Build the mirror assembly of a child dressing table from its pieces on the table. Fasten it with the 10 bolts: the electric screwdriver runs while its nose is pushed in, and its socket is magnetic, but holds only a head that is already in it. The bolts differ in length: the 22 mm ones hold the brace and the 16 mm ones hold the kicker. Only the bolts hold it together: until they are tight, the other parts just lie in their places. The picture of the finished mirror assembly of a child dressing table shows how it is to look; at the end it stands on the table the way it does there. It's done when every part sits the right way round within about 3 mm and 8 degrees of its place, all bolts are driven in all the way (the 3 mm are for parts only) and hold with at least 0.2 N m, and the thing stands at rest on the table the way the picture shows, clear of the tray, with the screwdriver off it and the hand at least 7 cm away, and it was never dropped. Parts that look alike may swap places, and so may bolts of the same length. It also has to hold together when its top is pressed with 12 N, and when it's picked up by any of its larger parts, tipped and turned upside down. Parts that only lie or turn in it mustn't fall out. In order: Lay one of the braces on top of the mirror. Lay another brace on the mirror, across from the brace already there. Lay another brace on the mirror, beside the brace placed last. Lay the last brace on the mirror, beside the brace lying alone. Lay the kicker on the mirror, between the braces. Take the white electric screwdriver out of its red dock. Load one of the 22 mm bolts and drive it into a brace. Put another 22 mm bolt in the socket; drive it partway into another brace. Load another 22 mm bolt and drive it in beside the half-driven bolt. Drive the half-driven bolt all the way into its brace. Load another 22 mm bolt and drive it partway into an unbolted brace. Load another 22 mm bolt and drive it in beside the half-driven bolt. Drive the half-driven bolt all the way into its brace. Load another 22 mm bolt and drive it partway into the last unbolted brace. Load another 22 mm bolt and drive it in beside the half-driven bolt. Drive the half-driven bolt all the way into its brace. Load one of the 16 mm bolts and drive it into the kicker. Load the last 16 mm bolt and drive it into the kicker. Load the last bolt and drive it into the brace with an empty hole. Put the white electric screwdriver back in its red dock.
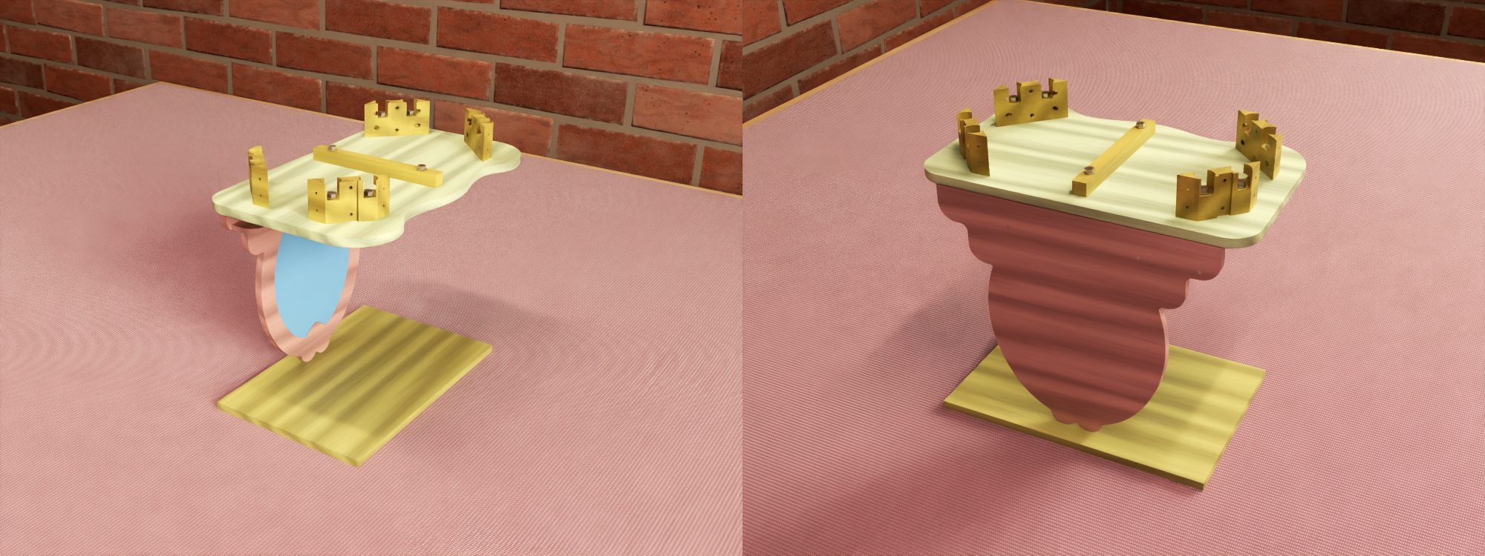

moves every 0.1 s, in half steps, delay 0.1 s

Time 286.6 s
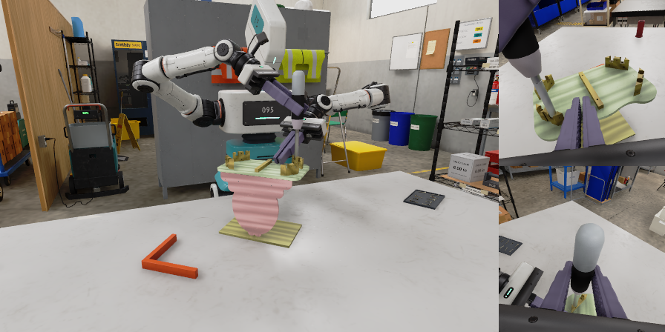C516 R533521455575554462453502412032e416500510 L517556460446549431422502562004e615518548

hold
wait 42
R500502500
hold
hold
R502506500
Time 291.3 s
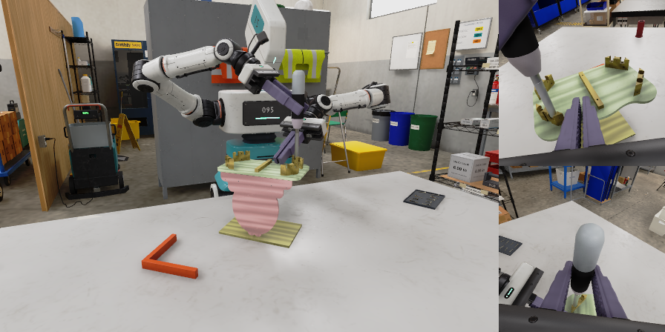C516 R533521455575554461453502412032e416500511 L517556460446549431422502562004e615518548

R502508500
R500510500
R500510500
R502510498
R504510497
hold
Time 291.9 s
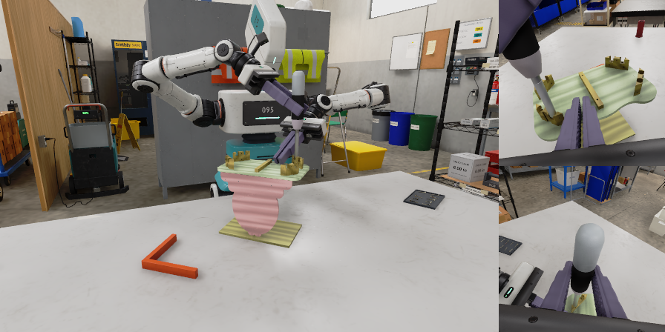C516 R533521455575554461453502412032e416501511 L517556460446549431422502562004e615518548

R502510500
hold
R500510500
hold
R500508498
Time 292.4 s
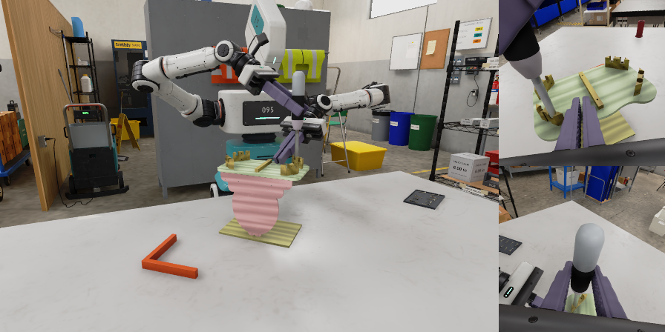C516 R533522455575554461453502412032e416501510 L517556460446549431422502562004e615518548

hold
hold
R502508500
Re503494504
hold
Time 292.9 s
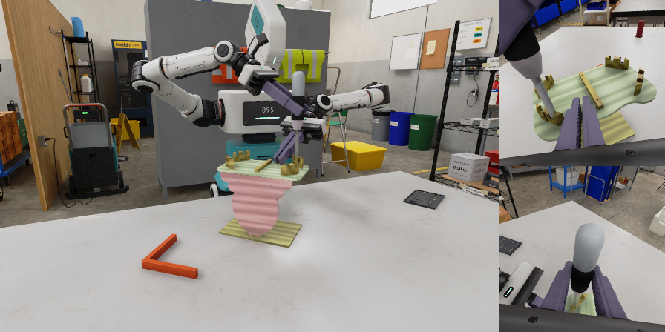C516 R533522455575554461453502412032e416501510 L517556460446549431422502562004e615518548

hold
hold
hold
hold
hold
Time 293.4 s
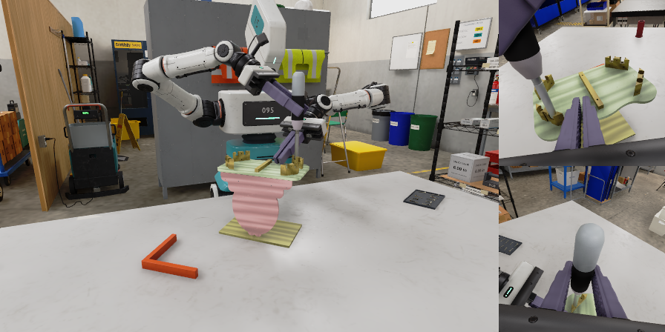C516 R533522455575554461453502412032e416500511 L517556460446549431422502562004e615518548

hold
hold
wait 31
R500508500
R500510500
R502512500
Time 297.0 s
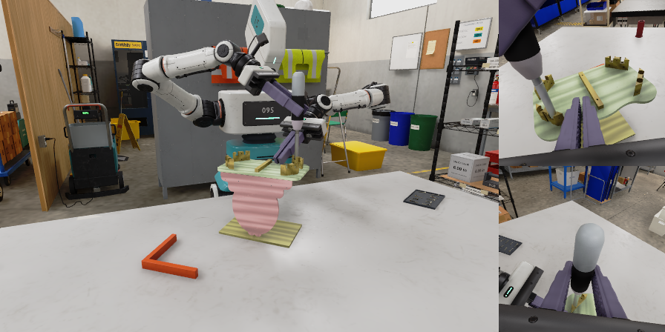C516 R533522455575554461453502412032e416500511 L517556460446549431422502562004e615518548

R502512498
R502512498
R502514500
hold
hold
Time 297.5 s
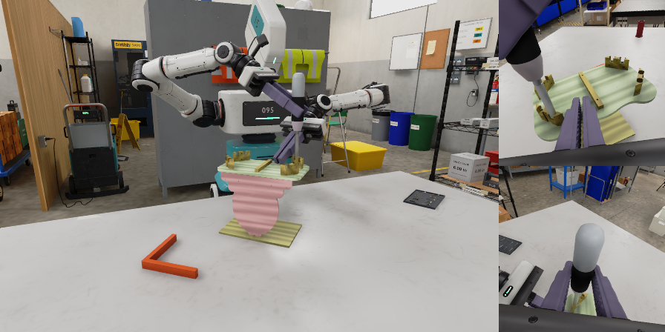C516 R533522455575554461453502412032e416500511 L517556460446549431422502562004e615518548

R500514498
hold
hold
hold
hold
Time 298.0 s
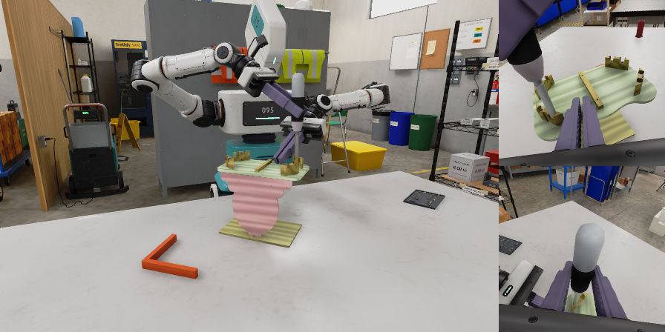C516 R532523455575554461453502412032e416500511 L517556460446549431422502562004e615518548

Re504538477
hold
hold
hold
R502512500
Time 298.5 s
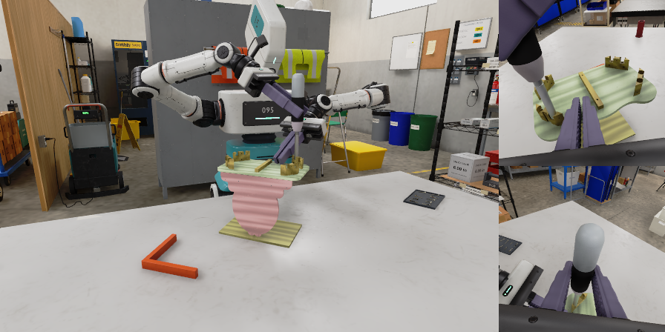C516 R532523455575554461453502412032e416505508 L517556460446549431422502562004e615518548

hold
hold
hold
hold
hold
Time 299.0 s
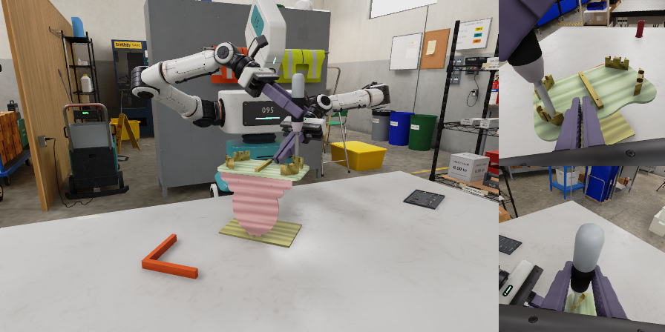C516 R532523455575554461453502412032e416505508 L517556460446549431422502562004e615518548

hold
hold
hold
hold
hold
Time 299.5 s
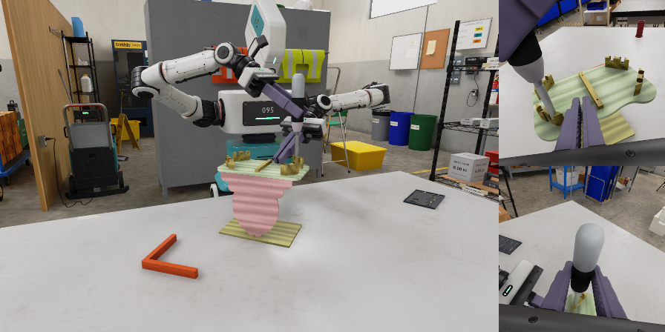C516 R533523455575554461453502412032e416505508 L517556460446549431422502562004e615518548

hold
hold
hold
hold
hold
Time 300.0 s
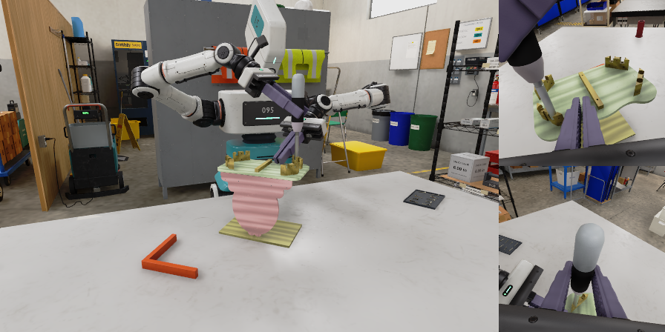C516 R533523455575554461453502412032e416505508 L517556460446549431422502562004e615518548

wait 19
R502508500
R502504500
R502500500
R502494500
R502486500 L500510500
R500470502 L500500500
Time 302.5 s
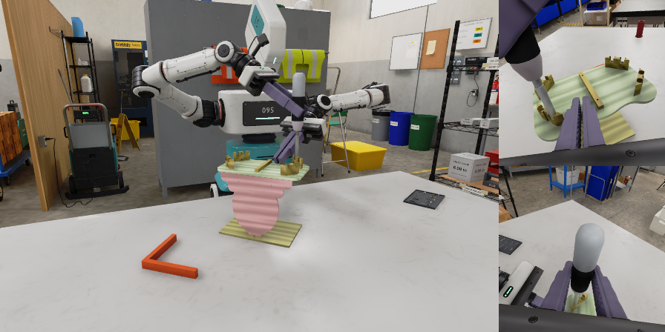C516 R533522455574555462453502412032e416505508 L517556460446549431422502562004e615518548

R498450502 L500488502504500499504
R498442500 L502462502
R500440500 L509444504500502498500e501462514
R500446500 L529450511500508492500
R500458500 L548466517499514486500
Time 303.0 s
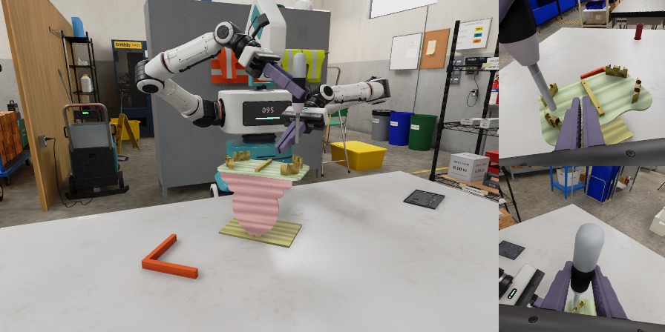C516 R533509455574555462453503412032e419501509 L519547461446551433423502564007e615513550

R502476500 L570484523498522482500
R500488500 L587498527500528478500
R500494500 L593504528499530476500
L593506528499530476500
L596506530501530475500
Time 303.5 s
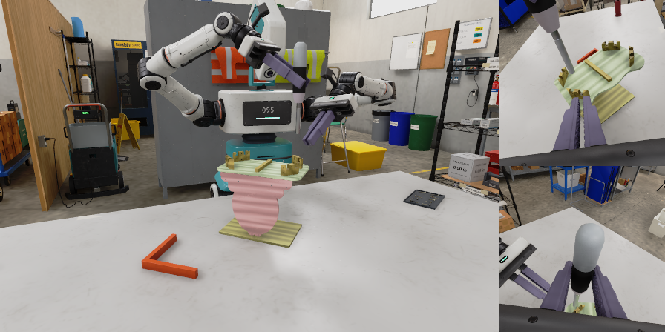C516 R533504455575555462453503412032e421498509 L541544468443561445441516579006e625516560

L598504529501530475500
L598506529499530474500
L598508529499530474500
L598508529501530473500
L598510529501530475500e504492511
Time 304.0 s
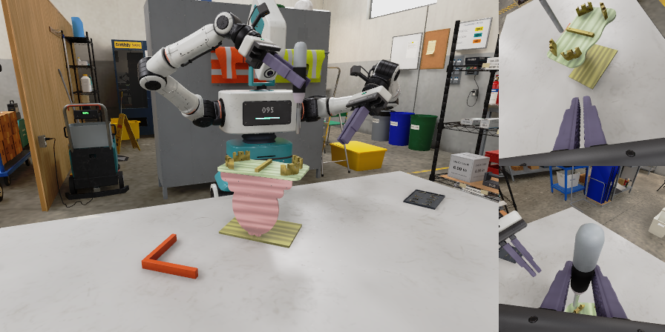C516 R533505455575555462453503412032e421498509 L568545476446574460471527592006e631520567

L593518528501528475500
L591528527499528474500
L587544526499528474500
L585556526501528473500
L584562524501528473500
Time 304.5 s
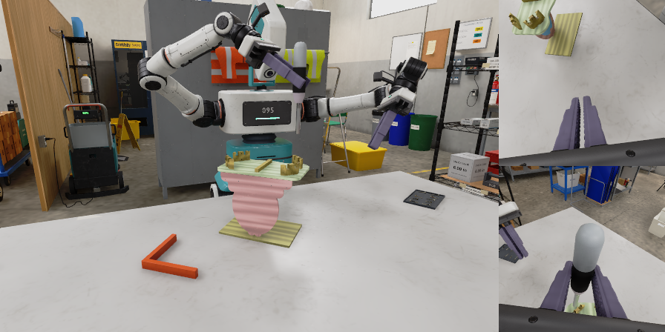C516 R533505455575555462453503412032e421498509 L592553484455585474503531595006e633520570

L584562524499530474500
L584562524499530476500
L582560522499528476500
L582562522501528473500e506508511
L582564522499530474500
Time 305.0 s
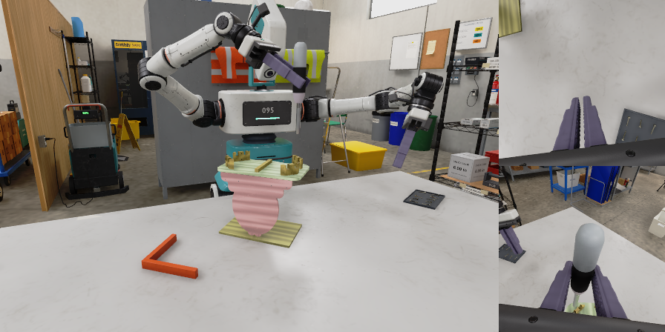C516 R533505455575555462453503412032e421498509 L616570490470594484536527589006e635525573

L580564523499530474500
L578564523499528476500
L571560518500524478500
L560560515500520482500
L538554509500512488500
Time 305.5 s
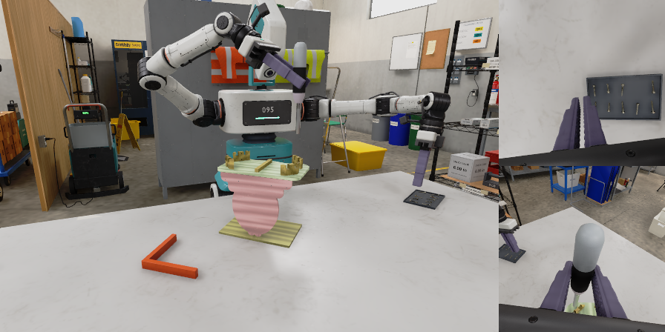C516 R533505455575555462453503412032e421498509 L637587496488599489563516576006e637529576

L517544505499506494500
L506528501
L502512500
hold
hold
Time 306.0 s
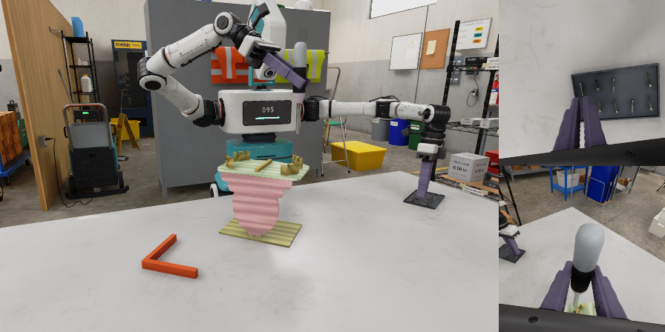C516 R533505455575555462453503412032e421498509 L640596497492599489567514573006e638532577

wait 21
L500502500
L496508503
L491514508
L490518510
L490518510
